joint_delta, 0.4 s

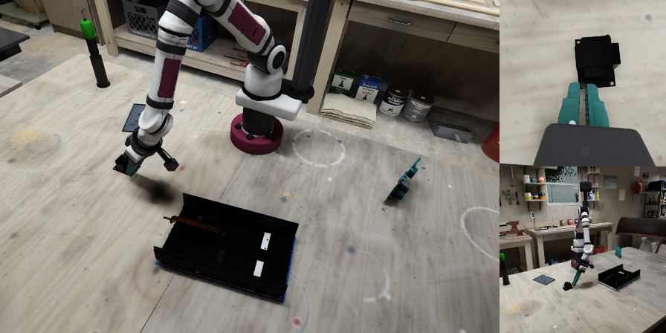R joints 22 42 117 -76 34 133, 313 -248 788, -4 -47 -88, -98 18 -5, 6. Camera 760 214 1432, -67 -20 -72, -36 93 8

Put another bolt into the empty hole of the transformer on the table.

R501514497482497521494
